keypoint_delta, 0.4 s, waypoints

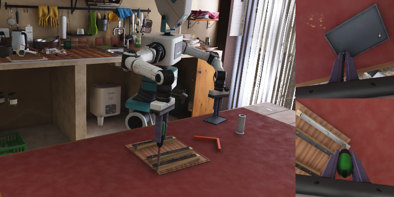R 82 545 1223, 0 100 -2, -52 -2 -85, 30. L 483 683 1956, 0 100 0, -89 0 -46, 6. Base. Camera 702, 2 29 96, 100 -5 0

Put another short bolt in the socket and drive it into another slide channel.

R501505499496499493507500510 L502500491503500503495500499 B500500500
